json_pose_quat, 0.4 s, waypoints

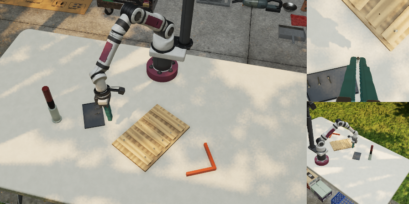R 415 -155 73, 9 13 -99, 98 17 11, 6. Camera 1215 227 1241, -62 -14 -77, -23 97 1
{"arm": {"position": [0.415, -0.155, 0.073], "rotation": [0.010, -0.638, -0.766, -0.080], "gripper": 0.006}}

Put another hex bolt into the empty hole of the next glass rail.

{"arm": {"position": [0.429, -0.103, 0.078], "rotation": [0.167, -0.685, -0.675, -0.219], "gripper": 0.000}}
